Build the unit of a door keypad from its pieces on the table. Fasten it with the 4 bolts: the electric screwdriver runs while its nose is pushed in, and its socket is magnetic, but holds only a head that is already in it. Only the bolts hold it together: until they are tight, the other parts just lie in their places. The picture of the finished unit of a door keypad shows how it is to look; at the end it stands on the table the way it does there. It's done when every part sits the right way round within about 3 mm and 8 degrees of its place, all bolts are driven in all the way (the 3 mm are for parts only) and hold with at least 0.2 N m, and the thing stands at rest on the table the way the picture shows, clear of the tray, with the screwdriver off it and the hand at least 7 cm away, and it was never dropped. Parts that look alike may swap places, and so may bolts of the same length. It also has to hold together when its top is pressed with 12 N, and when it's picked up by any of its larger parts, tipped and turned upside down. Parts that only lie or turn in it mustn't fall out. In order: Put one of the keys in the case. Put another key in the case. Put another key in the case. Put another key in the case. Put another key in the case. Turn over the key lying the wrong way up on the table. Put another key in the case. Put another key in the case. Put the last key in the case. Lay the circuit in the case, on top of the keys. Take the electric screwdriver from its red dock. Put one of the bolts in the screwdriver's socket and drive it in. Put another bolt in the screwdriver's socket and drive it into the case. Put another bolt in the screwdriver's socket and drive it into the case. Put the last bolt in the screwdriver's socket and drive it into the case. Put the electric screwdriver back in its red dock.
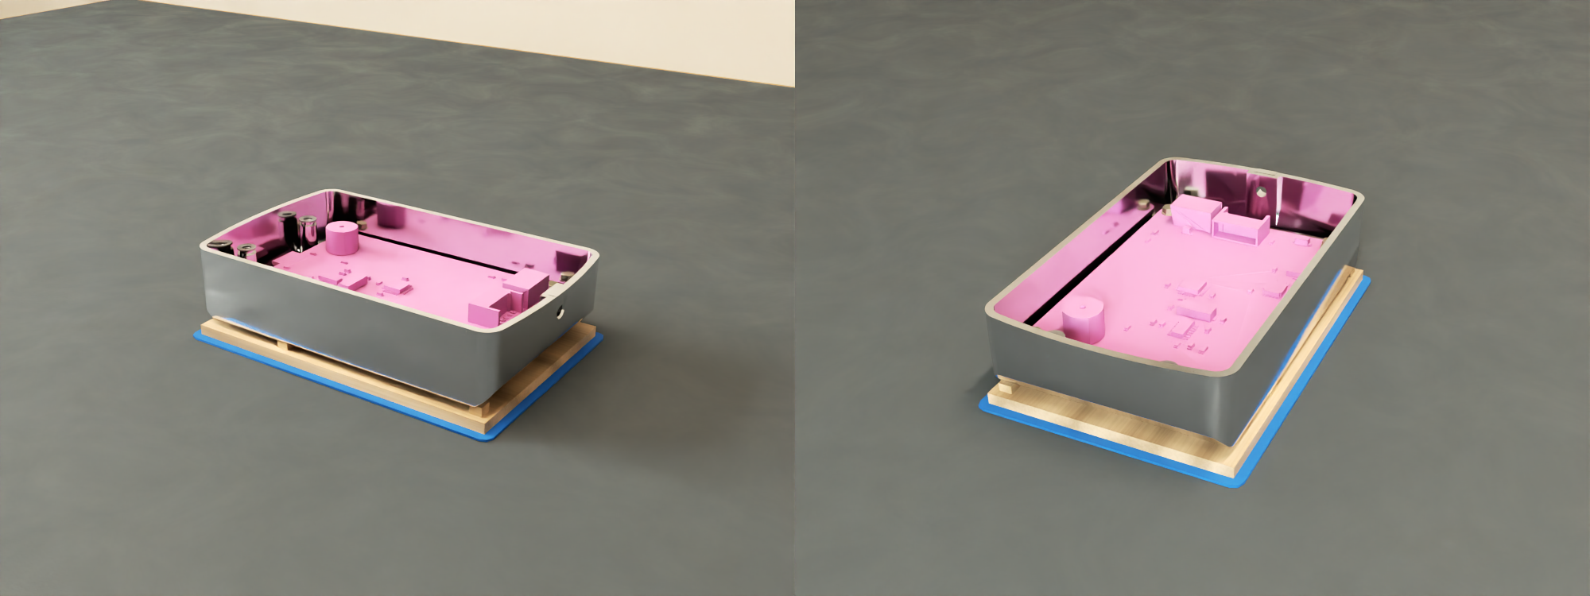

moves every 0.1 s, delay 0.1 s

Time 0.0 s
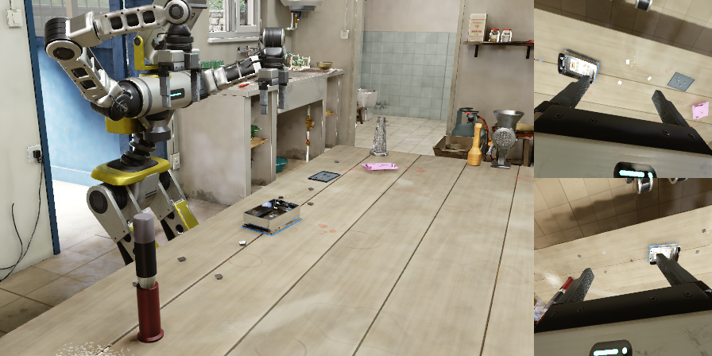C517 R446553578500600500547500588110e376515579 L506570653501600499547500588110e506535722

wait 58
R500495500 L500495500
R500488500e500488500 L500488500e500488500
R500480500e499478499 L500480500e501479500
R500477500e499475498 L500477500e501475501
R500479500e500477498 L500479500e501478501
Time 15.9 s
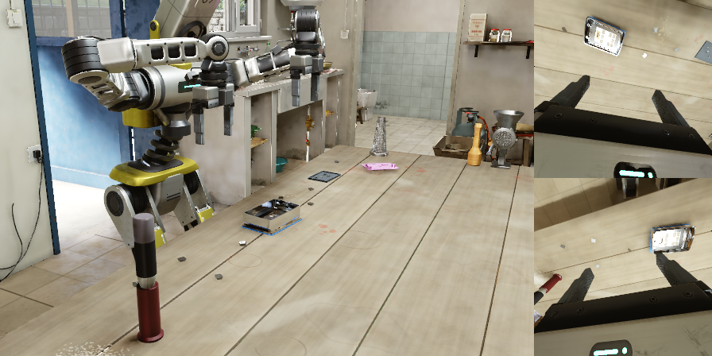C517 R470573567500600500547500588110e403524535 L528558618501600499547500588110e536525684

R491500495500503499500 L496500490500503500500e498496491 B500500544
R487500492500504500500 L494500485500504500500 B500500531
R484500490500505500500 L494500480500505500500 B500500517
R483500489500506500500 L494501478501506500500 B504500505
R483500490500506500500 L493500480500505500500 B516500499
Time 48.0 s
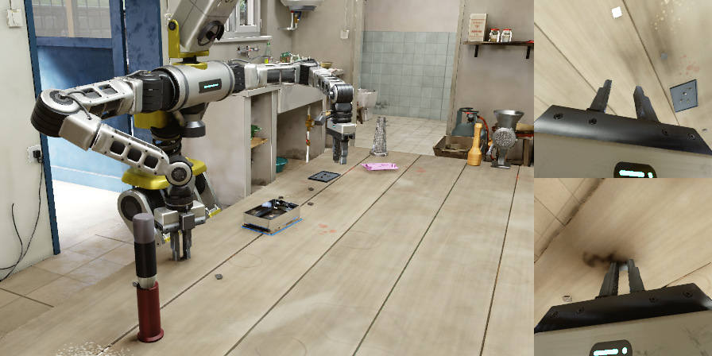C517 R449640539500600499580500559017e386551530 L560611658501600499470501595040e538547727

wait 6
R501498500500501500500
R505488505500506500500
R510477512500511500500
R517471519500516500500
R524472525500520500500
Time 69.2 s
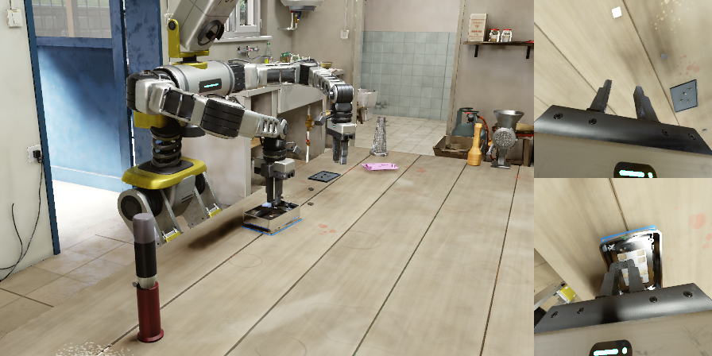C517 R506630610500600500581500441016e474556547 L560612658501600499470501595040e538547727

R500515500504500501500
R500513500
R500510500501500500500
R500507501
R500503500
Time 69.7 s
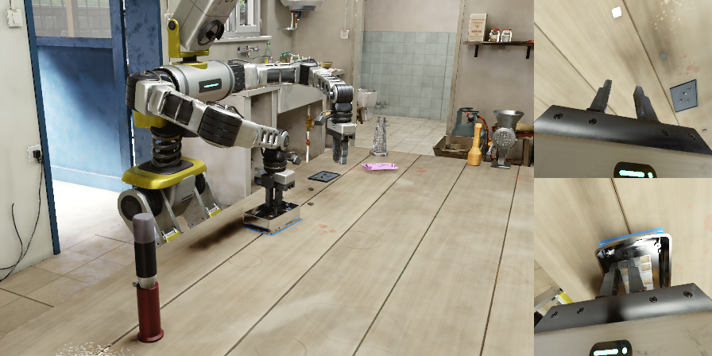C517 R506637611499600506581505441016e473562546 L560612659501600499470501595040e538547727

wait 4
R500501499
hold
R500502497
R500502496
hold
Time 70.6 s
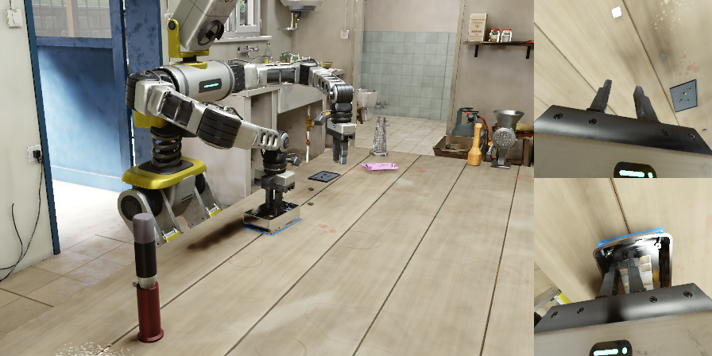C517 R506638610499600507581505441016e472562546 L560612659501600499470501595040e538547727

hold
R500502500498500501500
R499502500496500502500
R499502500497500502500
hold
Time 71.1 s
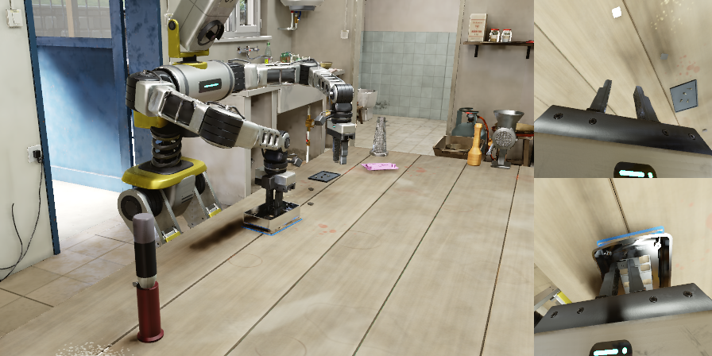C517 R506638610497600503581504441016e473562547 L560612659501600499470501595040e538547727

hold
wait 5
R500502500500500500514
R500502500500500500504
hold
hold
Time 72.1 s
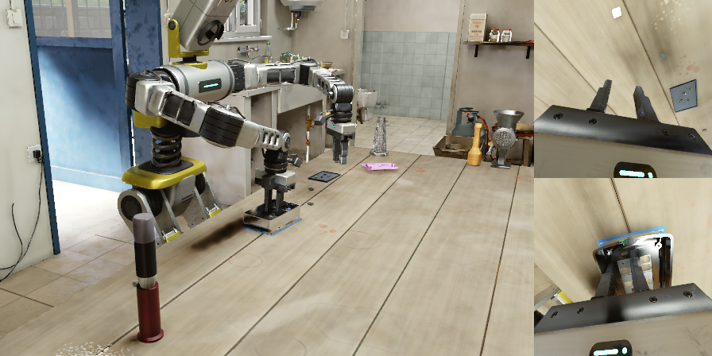C517 R505638610497600503581505441020e474562548 L560611659501600499470501595040e538547727

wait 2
R500500500
R500489500e502490499
R499476499500501500504
R491471490499507500500
R482475479499514500500
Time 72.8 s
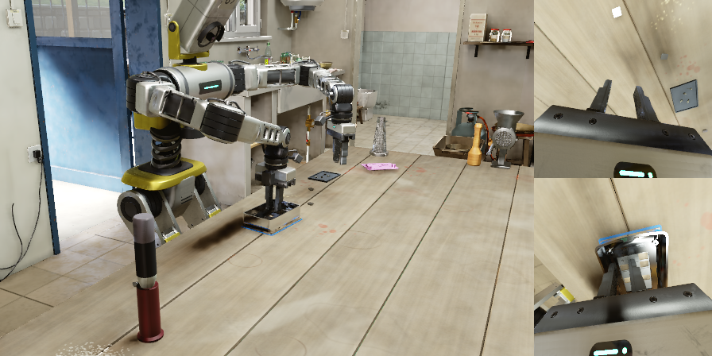C517 R505633610496600503580505440025e474558547 L560612659501600499470501595040e538548727

R474486470500521500500
R468496466500525501500
R466500463499526501500
R466500462499526501500
R466500462499527501500
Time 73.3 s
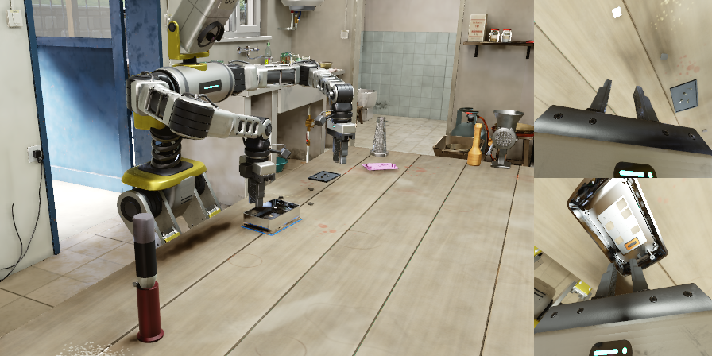C517 R491626594498600504551504414024e456554532 L560611658501600499470501595040e538548727

R466500463499527501500e443495481
R467500463499526500500
R467501462499526500504
R466502462499526501500
R466501463499526501500
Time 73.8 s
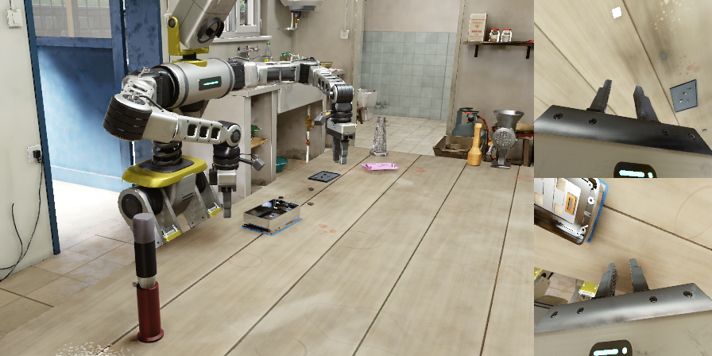C517 R472626573499600503503503400024e423552522 L560612658501600499470501595040e539546727

R466500463499526501500
R466499463499527501500e437499516
R466500463499527500500
R466500463498526500500e446499525
R466500462498526501500
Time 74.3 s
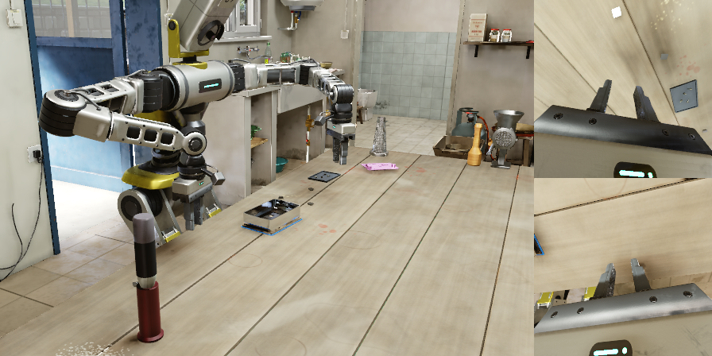C517 R453626553500600503454502411028e387550529 L560612659501600499470501595040e538547727

R466501462499527501500e460500527
R469504464499527500500 Le501497499
R471508468499526500504e477500520
R475515473499523501500 Le501498499
R480521478499520501500e493506507
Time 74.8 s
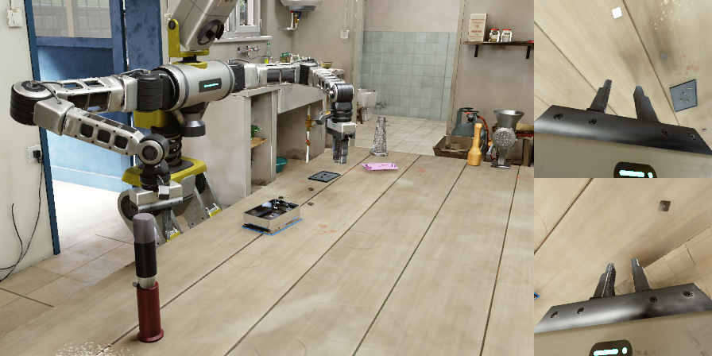C517 R435628533501600500416501445032e368548543 L560611658501600499470501595040e538547727

R485521483499516500497 Le500497499
R488519488500513500500
R493511493499508500500
hold
hold
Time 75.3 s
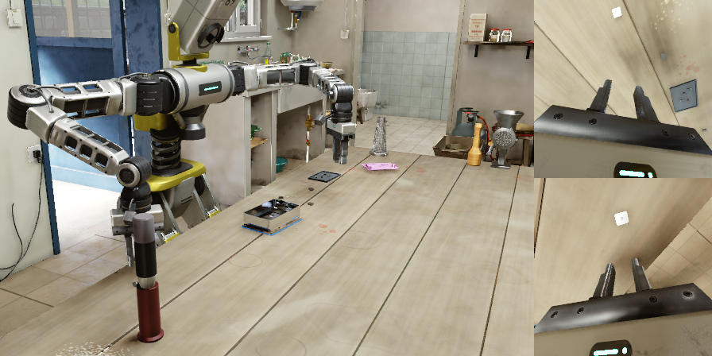C517 R427638525500600500404500470029e366550545 L560611658501600499470501595040e538547727

hold
hold
hold
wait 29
R501500495
R502500484
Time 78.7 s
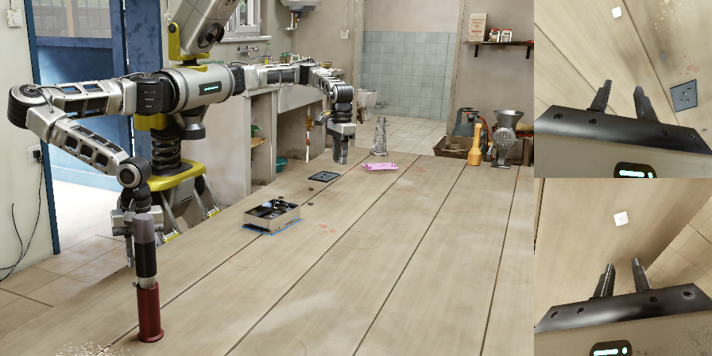C517 R427638525500600499404500470029e366550545 L560612659501600499470501595040e538547727

R504500473501499500500
R504501465501498500500
R504502465
R503505475499499500500
R502509487
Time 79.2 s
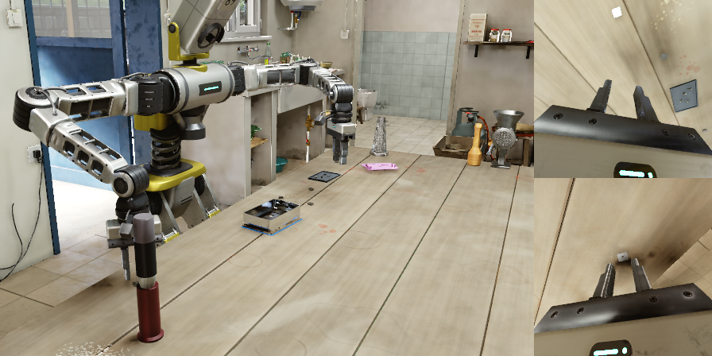C517 R429638509500600500405500469029e371551540 L560612658501600499470501595040e538547727

R500510495
R500508499
hold
hold
hold
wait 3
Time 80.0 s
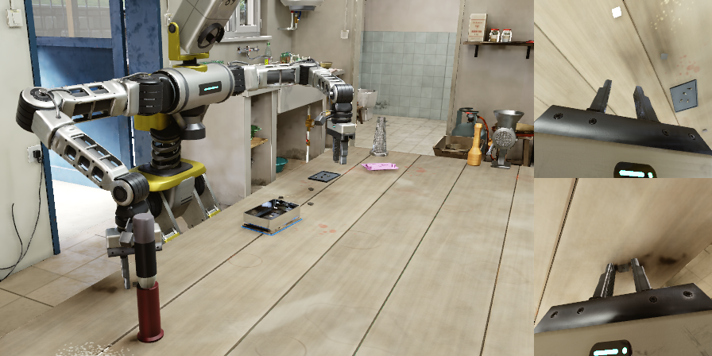C517 R429642507500600499405500468029e374551537 L560612659501600499470501595040e538547727

hold
R500499501500498500500
R500496501500497500500
hold
R499498500
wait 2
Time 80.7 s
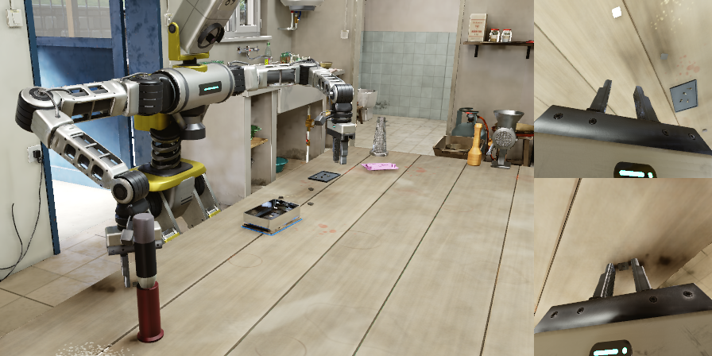C517 R429641507500600499406500466029e373551538 L560612659501600499470501595040e538547727

R501500500500500500477
hold
R500500500
hold
hold
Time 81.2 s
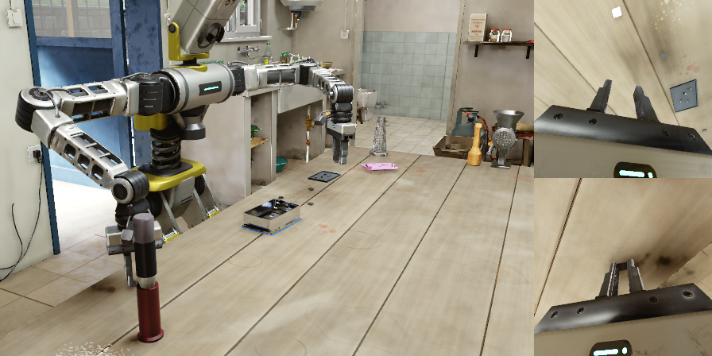C517 R429640507500600499406500466016e374551538 L560612658501600499470501595040e538547727

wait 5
R501499501500499500500
R505489505500493500500
R510477511500486500500
R517471520500480501500e496502504
R523472527501476501500
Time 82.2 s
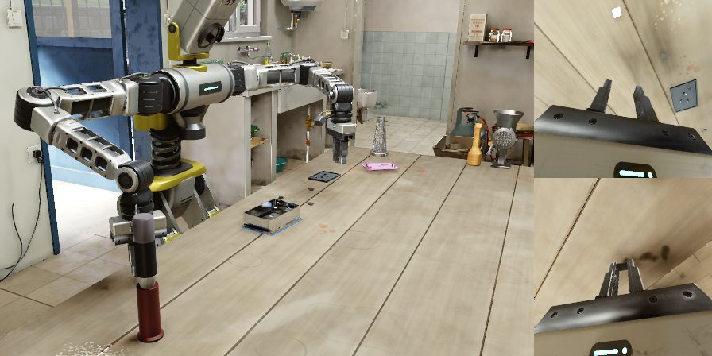C517 R432634511500600499412500453016e372550539 L560612659501600499470501595040e538547727

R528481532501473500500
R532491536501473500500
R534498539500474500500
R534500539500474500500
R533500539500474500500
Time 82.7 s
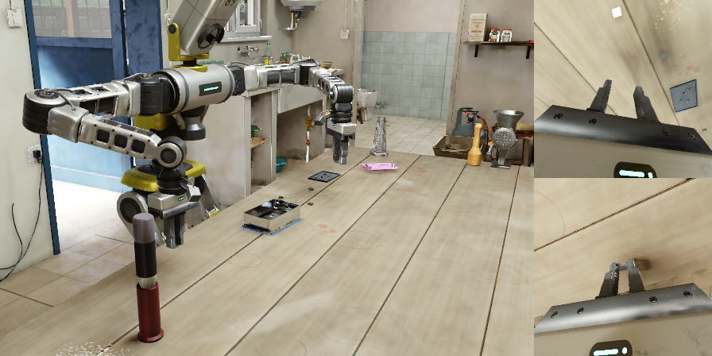C517 R449627530500600499446499416016e379551534 L560611658501600499470501595040e538547727

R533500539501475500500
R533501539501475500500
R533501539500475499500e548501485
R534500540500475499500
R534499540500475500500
